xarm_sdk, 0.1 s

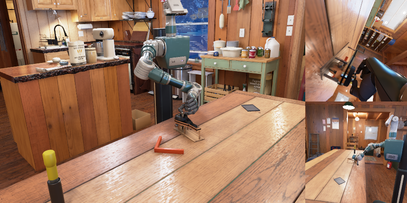R 574 -232 98, 15 -95 -29, 99 15 0, 9, tips 18 30 107, 18 64 107, 7 43 73, -10 41 65, -21 39 59. Base. Camera 1627 -869 558, -87 39 -30, 42 91 -4
arm.set_servo_cartesian([574.3, -231.8, 98.2, 179.2, 73.4, 97.9])
arm.set_gripper_position(77)
arm.move_thumb(17.9, 29.9, 106.7)
arm.move_index(17.9, 63.9, 107.2)
arm.move_middle(6.6, 43.4, 73.2)
arm.move_ring(-10.3, 40.7, 65.1)
arm.move_little(-21.3, 39.1, 58.9)
base.move(0.0, 0.0, 0.0)

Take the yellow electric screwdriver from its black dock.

arm.set_servo_cartesian([573.2, -226.6, 105.6, 180.1, 66.7, 98.9])
arm.set_gripper_position(82)
arm.move_thumb(18.0, 30.0, 107.2)
arm.move_middle(6.6, 43.5, 74.5)
arm.move_ring(-10.3, 40.8, 65.2)
arm.move_little(-21.2, 39.2, 58.9)
